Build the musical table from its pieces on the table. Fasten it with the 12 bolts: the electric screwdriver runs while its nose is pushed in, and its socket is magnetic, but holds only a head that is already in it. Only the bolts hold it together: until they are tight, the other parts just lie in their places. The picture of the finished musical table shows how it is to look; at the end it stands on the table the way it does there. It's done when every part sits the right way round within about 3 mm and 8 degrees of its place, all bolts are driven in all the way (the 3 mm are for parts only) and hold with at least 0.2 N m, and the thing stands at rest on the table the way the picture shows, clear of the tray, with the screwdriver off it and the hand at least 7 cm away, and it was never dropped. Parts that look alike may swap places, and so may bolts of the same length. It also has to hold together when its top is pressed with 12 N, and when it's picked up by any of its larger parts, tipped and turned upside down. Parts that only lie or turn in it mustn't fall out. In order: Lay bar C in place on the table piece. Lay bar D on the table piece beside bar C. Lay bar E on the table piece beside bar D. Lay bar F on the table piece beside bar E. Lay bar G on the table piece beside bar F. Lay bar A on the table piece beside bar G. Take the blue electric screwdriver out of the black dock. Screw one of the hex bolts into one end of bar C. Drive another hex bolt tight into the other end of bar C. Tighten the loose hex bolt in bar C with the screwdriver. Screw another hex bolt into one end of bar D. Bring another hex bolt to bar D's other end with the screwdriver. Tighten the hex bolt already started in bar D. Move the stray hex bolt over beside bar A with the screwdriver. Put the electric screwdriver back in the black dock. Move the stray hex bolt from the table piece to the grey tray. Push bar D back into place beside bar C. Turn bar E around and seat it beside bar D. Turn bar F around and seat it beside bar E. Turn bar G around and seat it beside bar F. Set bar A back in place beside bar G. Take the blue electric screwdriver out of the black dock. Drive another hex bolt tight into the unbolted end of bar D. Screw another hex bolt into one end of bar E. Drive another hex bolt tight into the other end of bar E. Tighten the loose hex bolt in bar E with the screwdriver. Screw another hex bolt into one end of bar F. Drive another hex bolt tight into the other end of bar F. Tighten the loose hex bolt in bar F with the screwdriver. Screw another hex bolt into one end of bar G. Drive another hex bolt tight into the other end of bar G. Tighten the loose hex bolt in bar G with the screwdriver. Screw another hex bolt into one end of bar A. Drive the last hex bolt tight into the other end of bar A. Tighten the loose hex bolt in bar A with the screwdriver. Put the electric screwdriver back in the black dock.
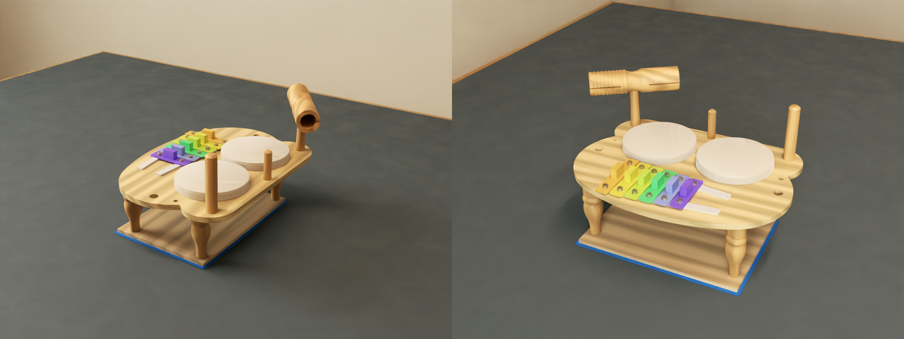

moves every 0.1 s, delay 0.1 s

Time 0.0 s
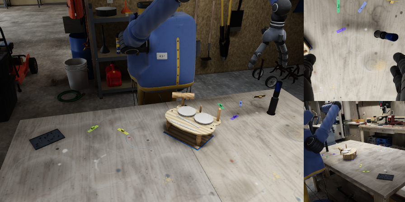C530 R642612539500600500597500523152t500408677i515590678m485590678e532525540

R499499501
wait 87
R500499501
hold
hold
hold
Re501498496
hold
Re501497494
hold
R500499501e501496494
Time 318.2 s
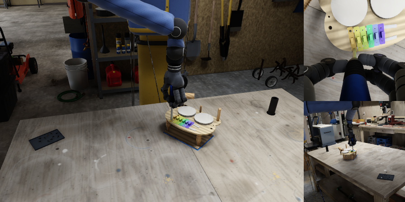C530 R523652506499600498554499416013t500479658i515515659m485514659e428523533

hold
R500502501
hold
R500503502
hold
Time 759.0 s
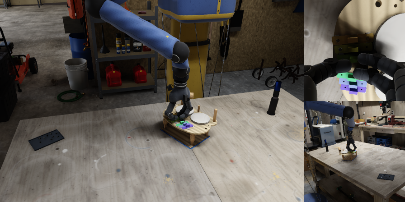C530 R531672507500600500584500554006t500484659i515515661m485508659e440542545

hold
hold
R501498501
Rt500504498
hold
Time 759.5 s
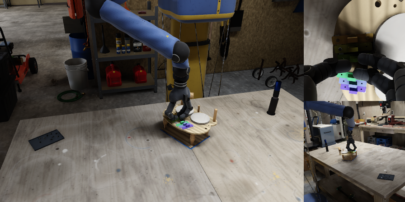C530 R532672507500600500584500554006t500484659i515515661m485508659e440542545

Ri500495498
hold
hold
hold
hold
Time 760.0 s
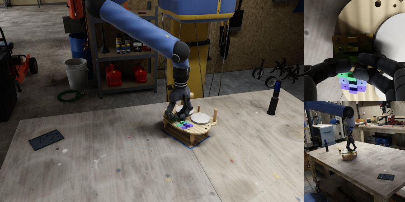C530 R532672507500600500584500554005t500484659i515515661m485508659e440542545

hold
hold
hold
hold
hold
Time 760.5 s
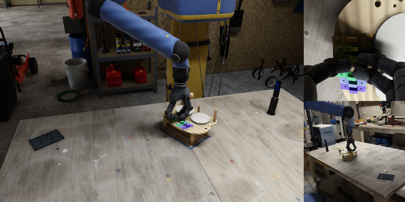C530 R532672507500600500584500554005t500484659i515515661m485508659e440542545

hold
hold
hold
hold
hold
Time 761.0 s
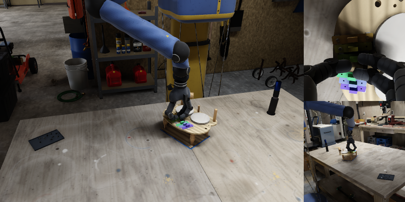C530 R532672507500600500584500554005t500484659i515515661m485508659e440542545

hold
hold
hold
hold
hold
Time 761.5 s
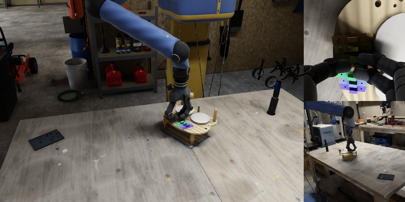C530 R532672507500600500584500554005t500484659i515515661m485508659e440542545

hold
hold
hold
hold
hold
hold
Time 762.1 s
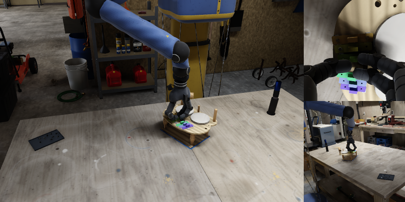C530 R532672507500600500584500554005t500484659i515515661m485508659e440542545

hold
hold
hold
hold
hold
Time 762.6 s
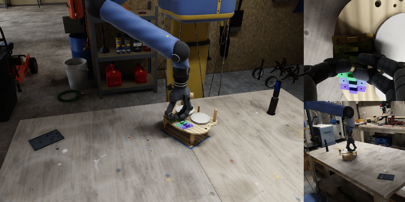C530 R532672507500600500584500554005t500484659i515515661m485508659e440542545

hold
hold
hold
hold
hold
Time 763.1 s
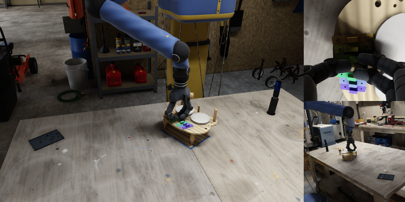C530 R532672507500600500584500554005t500484659i515515661m485508659e440542545

hold
hold
hold
hold
hold
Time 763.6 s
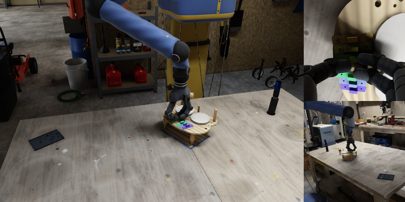C530 R532672507500600500584500554005t500484659i515515661m485508659e440542545

hold
hold
hold
hold
hold
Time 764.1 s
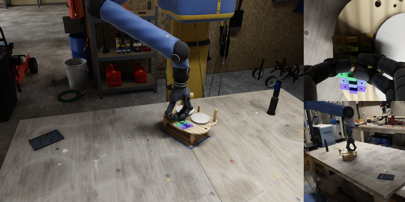C530 R532672507500600500584500554005t500484659i515515661m485508659e440542545

hold
hold
hold
hold
hold
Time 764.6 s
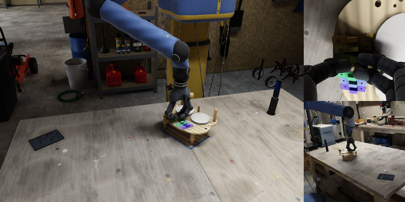C530 R532672507500600500584500554005t500484659i515515661m485508659e440542545

hold
hold
hold
hold
hold
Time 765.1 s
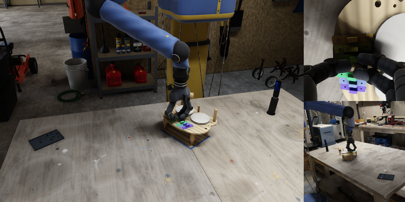C530 R532672507500600500584500554005t500484659i515515661m485508659e440542545

hold
hold
hold
hold
hold
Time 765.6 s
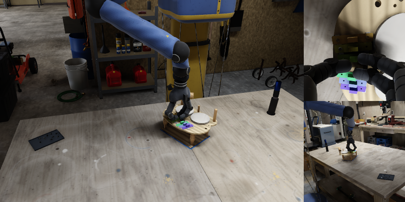C530 R532672507500600500584500554005t500484659i515515661m485508659e440542545

hold
hold
hold
hold
hold
